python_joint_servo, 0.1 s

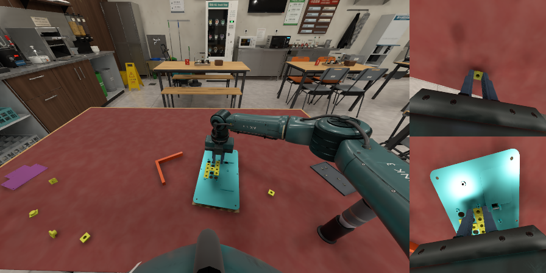R joints 87 14 -101 70 -88 78 65, 532 -48 37, 0 0 -100, -15 -99 0, 23. L joints 81 91 -107 46 108 -72 -40, 243 765 24, 0 0 -100, 13 -99 0, 19. Torso joints 314. Base. Camera 116 2 495, 79 2 -61, 2 -100 0
right.servo_j([1.510, 0.237, -1.756, 1.217, -1.544, 1.366, 1.131])
right.gripper.move(0.023)
left.servo_j([1.409, 1.585, -1.864, 0.808, 1.891, -1.252, -0.704])
left.gripper.move(0.019)
torso.move(0.314)
base.move(0.000, 0.000, 0.000)

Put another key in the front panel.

right.servo_j([1.519, 0.240, -1.753, 1.225, -1.541, 1.374, 1.135])
left.servo_j([1.438, 1.609, -1.821, 0.856, 1.832, -1.297, -0.688])
left.gripper.move(0.012)
